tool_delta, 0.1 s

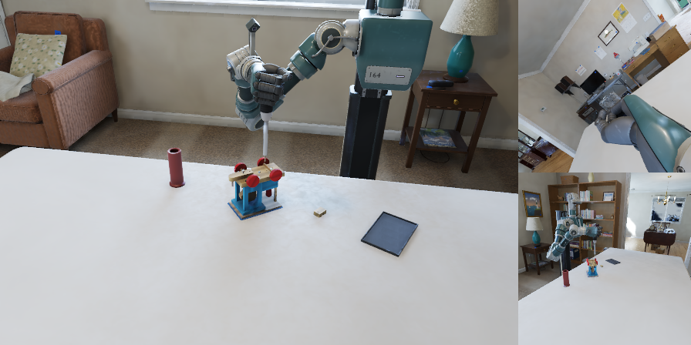R 84 300 881, 87 10 -49, -49 -4 -87, 0, tips 35 65 102, 21 41 65, 5 39 66, -9 35 65, -22 30 63. Base. Camera 662, 1 51 86, 100 -1 0

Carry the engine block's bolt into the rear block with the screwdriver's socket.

R493509474500499500500t499501499i500505490m500506489r499507480l499511484 B500500500
